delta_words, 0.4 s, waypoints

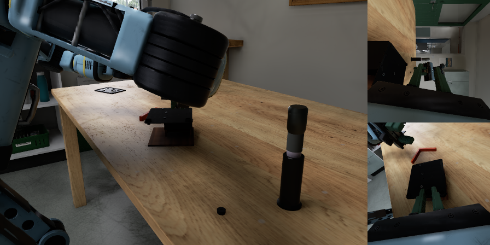R -21 224 848, -18 62 76, 98 11 14, 16. L -73 163 1013, 74 0 -67, -16 -97 -17, 30. Base. Camera 356, -1 31 95, 100 2 0

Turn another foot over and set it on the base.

R right 1 up 38 away 72 tipaway 27 ccw 2 tipleft 1 close 16 L right 18 down 8 near 15 tipnear 10 tipleft 9 close 1 B500500500
